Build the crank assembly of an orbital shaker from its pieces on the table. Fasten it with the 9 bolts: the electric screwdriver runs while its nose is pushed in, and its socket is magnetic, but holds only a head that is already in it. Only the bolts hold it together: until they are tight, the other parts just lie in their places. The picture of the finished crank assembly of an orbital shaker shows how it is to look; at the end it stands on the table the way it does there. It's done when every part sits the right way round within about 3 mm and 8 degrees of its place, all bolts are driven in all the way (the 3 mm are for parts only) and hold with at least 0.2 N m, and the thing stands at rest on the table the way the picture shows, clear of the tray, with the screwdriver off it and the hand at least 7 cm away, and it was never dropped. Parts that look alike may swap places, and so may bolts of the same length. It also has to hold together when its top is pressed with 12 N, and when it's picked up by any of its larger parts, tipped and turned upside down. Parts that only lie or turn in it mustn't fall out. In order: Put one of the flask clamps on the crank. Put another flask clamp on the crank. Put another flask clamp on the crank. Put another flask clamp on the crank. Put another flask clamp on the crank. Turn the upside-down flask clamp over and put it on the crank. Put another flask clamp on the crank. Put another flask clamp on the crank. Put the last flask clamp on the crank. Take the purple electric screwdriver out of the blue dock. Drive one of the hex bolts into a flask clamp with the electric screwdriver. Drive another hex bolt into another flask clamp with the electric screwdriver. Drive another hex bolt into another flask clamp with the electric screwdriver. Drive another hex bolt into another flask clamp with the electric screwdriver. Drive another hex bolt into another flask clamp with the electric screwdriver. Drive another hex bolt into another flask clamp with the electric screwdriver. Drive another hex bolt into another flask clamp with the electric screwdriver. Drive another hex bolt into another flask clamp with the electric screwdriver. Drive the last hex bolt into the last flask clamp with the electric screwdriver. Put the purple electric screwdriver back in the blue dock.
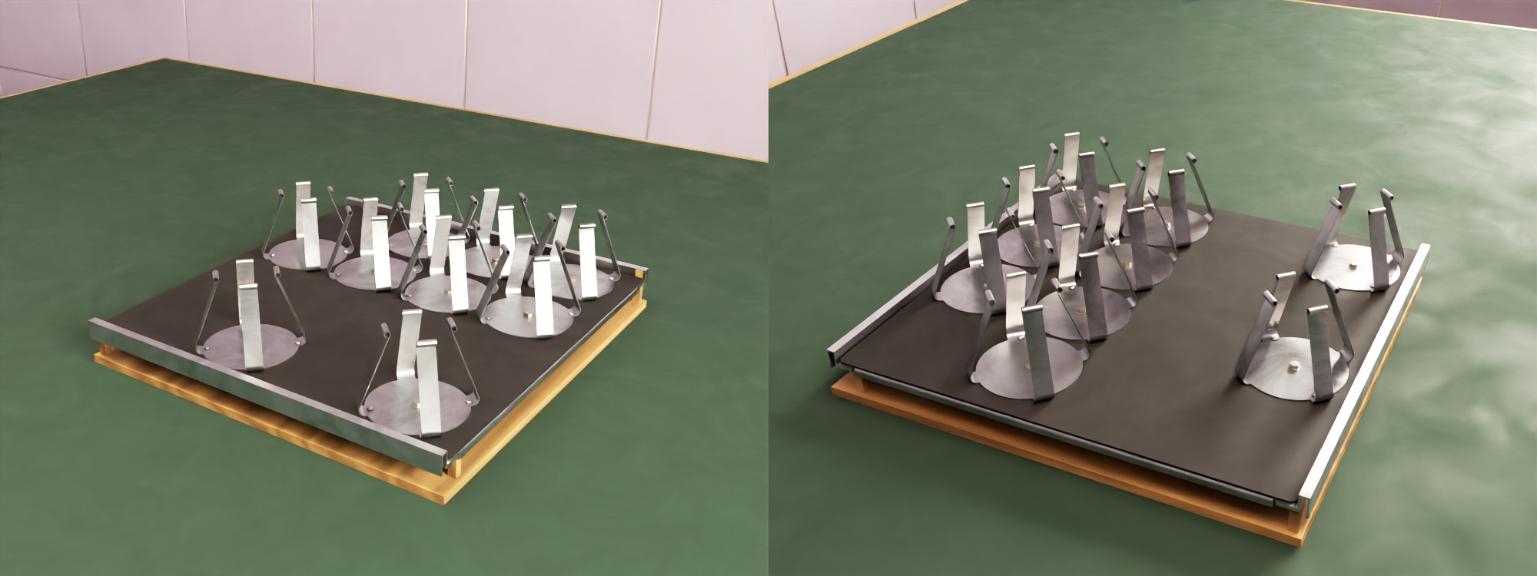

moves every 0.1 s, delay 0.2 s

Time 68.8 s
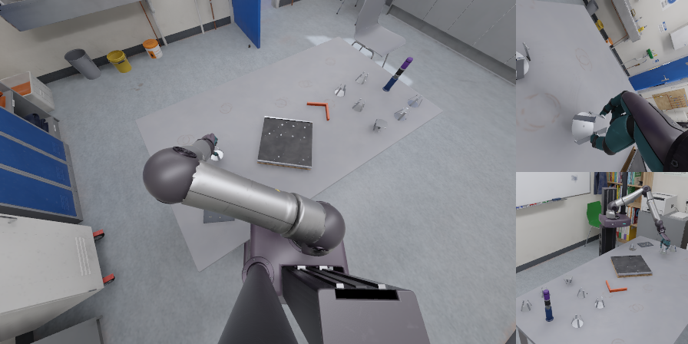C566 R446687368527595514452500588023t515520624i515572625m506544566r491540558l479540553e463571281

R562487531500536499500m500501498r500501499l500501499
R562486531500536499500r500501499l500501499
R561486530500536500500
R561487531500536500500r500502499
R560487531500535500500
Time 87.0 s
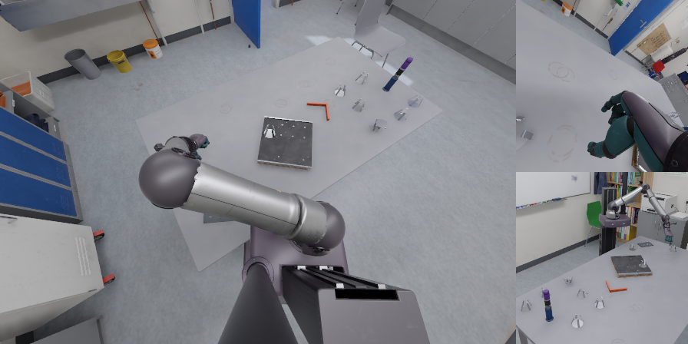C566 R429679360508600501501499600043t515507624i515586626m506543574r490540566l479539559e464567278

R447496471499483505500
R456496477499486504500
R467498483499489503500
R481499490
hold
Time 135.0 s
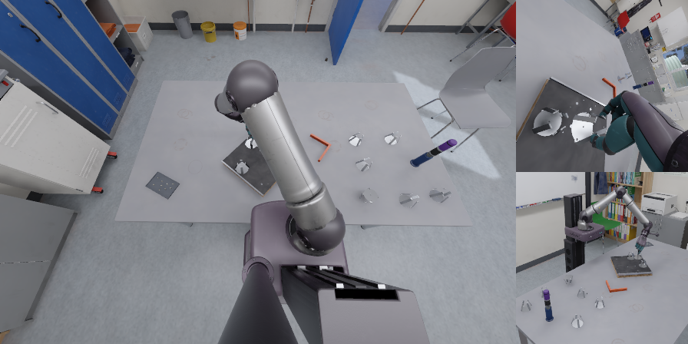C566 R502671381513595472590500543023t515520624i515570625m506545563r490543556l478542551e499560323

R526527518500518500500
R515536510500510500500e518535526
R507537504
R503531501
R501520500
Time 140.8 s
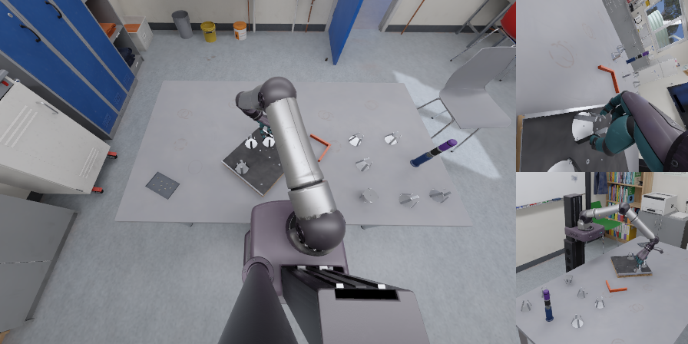C566 R515691391505594467600497508031t515515624i515577626m506545563r490542557l478542551e513584343

Rm500500505r500499505l500500503
Rm500499505l500500503
hold
Rr500500501
Rr500500501
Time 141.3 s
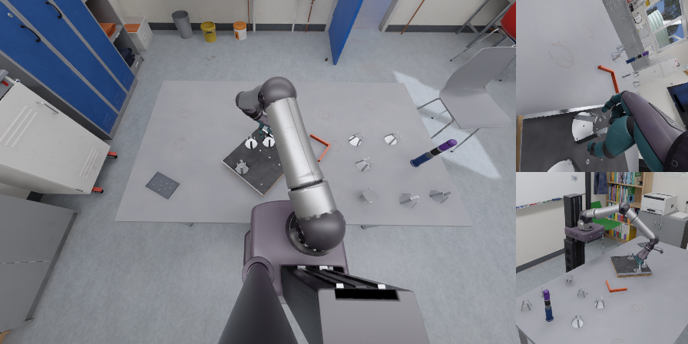C566 R515691391505594467600497508043t515507624i515586625m506544573r490540565l479540558e513584343

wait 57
R501498499
R502493499
R505486498501499500500
R513480495501497500500
R524477491502494500500
R540481486503490501500
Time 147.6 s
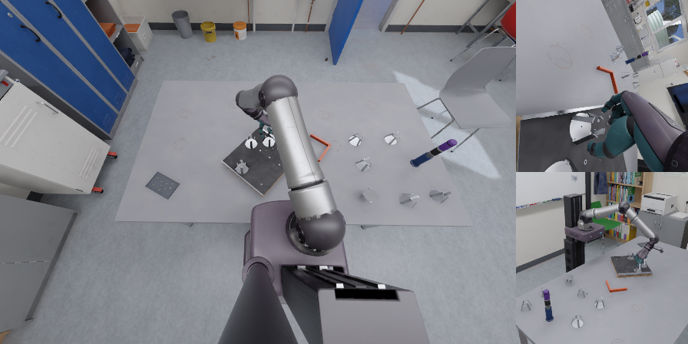C566 R516689391506594467600497509043t515507624i515586625m506544574r490540566l479539559e513583342

R553487481504487501500
R562492479505485501500
R566494479505485502500i500501500e525462481
R566495479505484502500
R567495480505484502500
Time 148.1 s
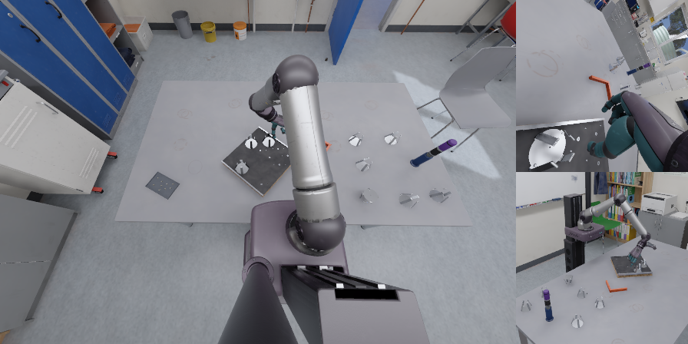C566 R534683386509596473597497524043t515507624i515586625m506544574r490540566l479539559e521567337

R566496480504484502500
R567496480504484502500t499499500
R568496479504484503500
R569495478505484503500e518483486
R568496478505484503500
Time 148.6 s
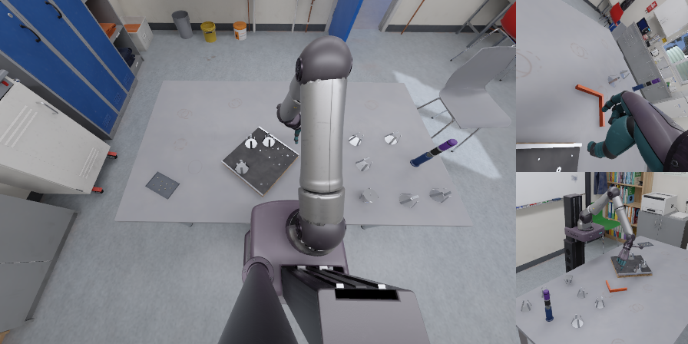C566 R561681378512598481589498545043t515507624i515587625m506544574r490540566l479539559e531555330

R566497478504484503500
R562498478503485504500e531494493
R559498479503486504500e556492487
R559497479503486504500
R561497480503485504500
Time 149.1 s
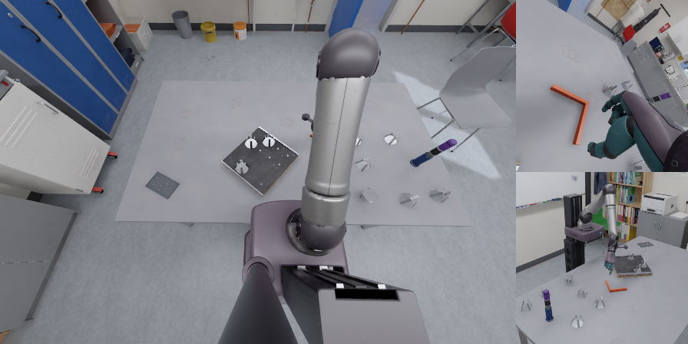C566 R587680370510599490577499563044t515506624i515587625m506544574r490540566l479539559e539550326

R563496481504484504500
R565495482504484504500
R567495481504483504500
R569495480504483504500
R568495480503483504500
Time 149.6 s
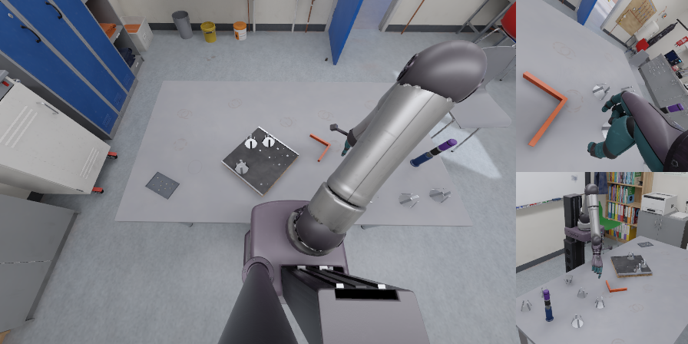C566 R612680363506600495563500578044t515506624i515587625m506544574r490540566l479539559e571548313

R567495481503484504500
R557495483503487503500
R545496486503490503500
R527497491
hold
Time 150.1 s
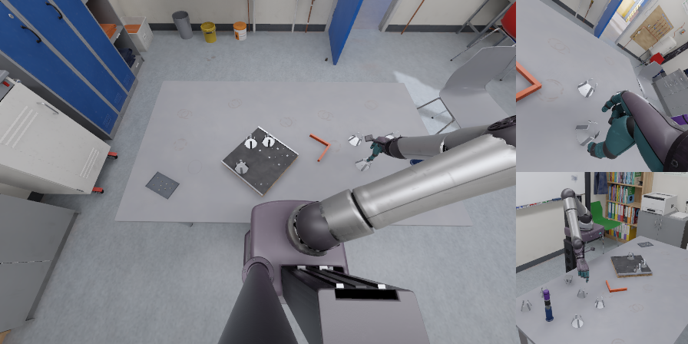C566 R637679355501600499545501589044t515506624i515587625m506544574r490540566l479539559e601555285

R504499499
hold
hold
hold
hold
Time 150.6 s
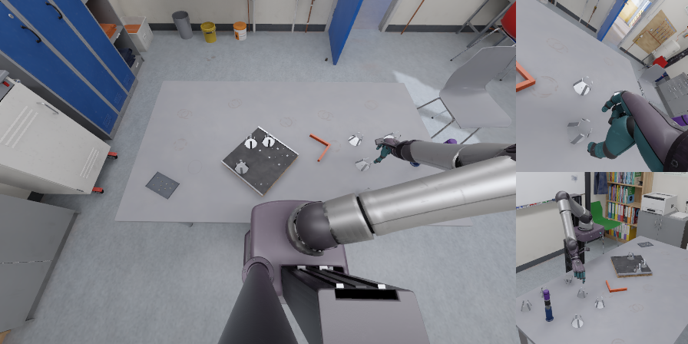C566 R642678354499600500541500591044t515506624i515587625m506544574r490540566l479539559e607560276

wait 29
R499502500499499498500
R498506501498499496500
R498514503496498491500
R497524505494498485500
R497532506493497482500
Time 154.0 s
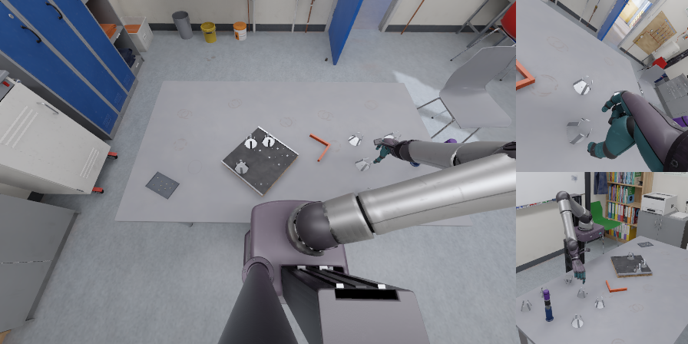C566 R642679354502600499541500591044t515506624i515587625m506544574r490540566l479539559e606560277

R496537506492497481500e481511565
R497535504493498483500
R498532502495499488500
R499525500497499493500
R499518499
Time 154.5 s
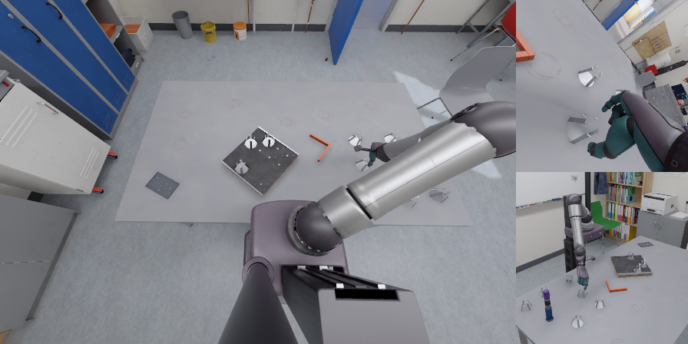C566 R642693356524597490538500593044t515506624i515587625m506544574r490540566l479539559e601563298

R499511499500500498500
hold
hold
hold
hold
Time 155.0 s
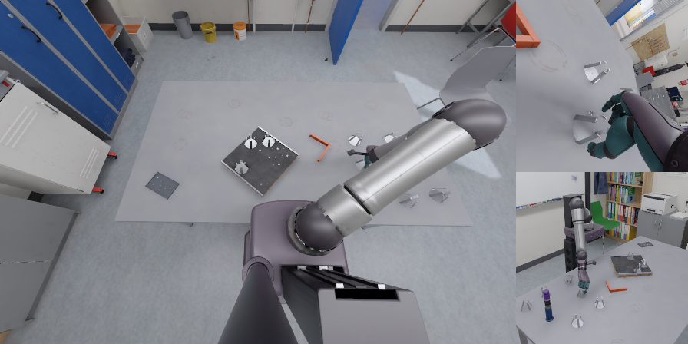C566 R642699356528595489537500593044t515506624i515587625m506544574r490540566l479539559e601568305

hold
hold
hold
hold
R500499499
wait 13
Rt500512500i500487500
hold
Rt500511500i500487500
Rt500509500i500495500
Rt500497500i500496500
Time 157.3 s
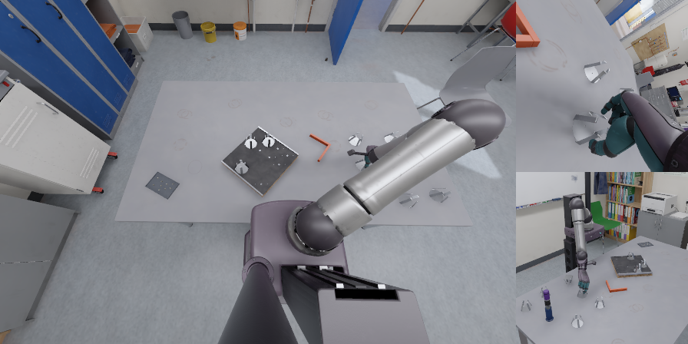C566 R642699356528595489537500593031t515514624i515577625m506544574r490540566l479539559e601568306

Rt501500500i501497500
Rt501504499i501493499m500500498r500500498l500500499
Rt501510499i501490498m500500497r500500497l501500497
R499496499i501490498m500500497
R498491499t500512499i501488498m500500497r500500497
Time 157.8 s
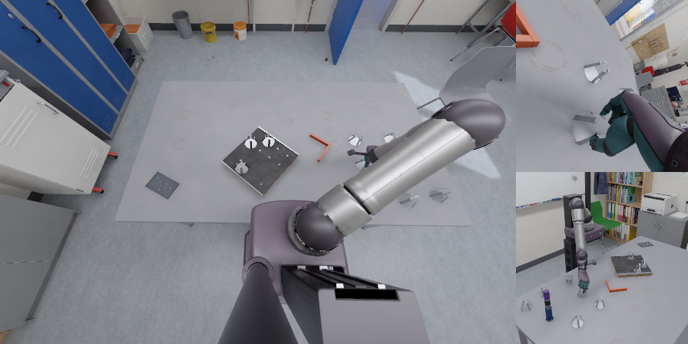C566 R642699356528595489537500593027t515516624i515573625m507544574r490540566l479539559e601568306

R494482499500499500500t501512498m500500497r500500497l500500498
R487474500i501489498m500500497l500500498
R475471502500498500500m500500497r500500497l500500498
R460475505500496500500m500500497l500501498
R448482507500495500500m500500497r500501497l500501498
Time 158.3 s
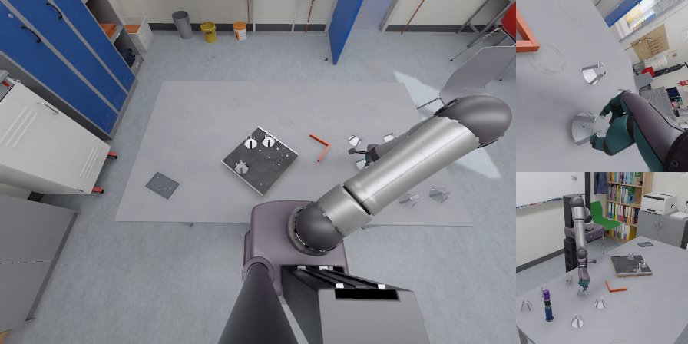C566 R641695356528595489537500593023t515519624i515571625m507544569r490540561l479539555e598564305

R441486508500494500500i502488498m500500497l500501498
R437490508500494500500m500500497r500501498l500501498
R435492508500494500500m500501498r500501498
R434493508500494500500l500501499e466487516
R434492509500494500500m500501499r499501499
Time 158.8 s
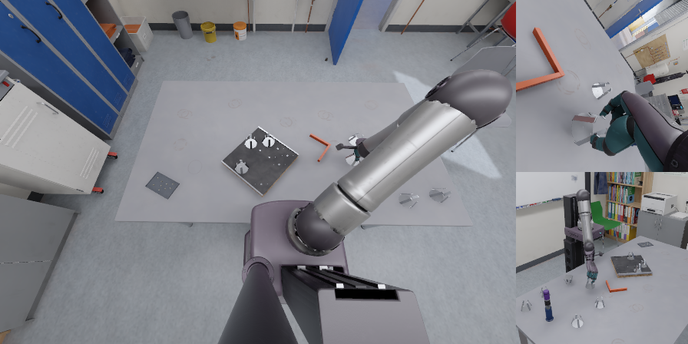C566 R622687359529595491531500595023t515519624i515570625m507544564r490541557l479541552e587555308

R435492509500494500500r499502499
R435491509500494500500
R435492508500494500500
R436493508500494500500e461491511
R436493508500494500500
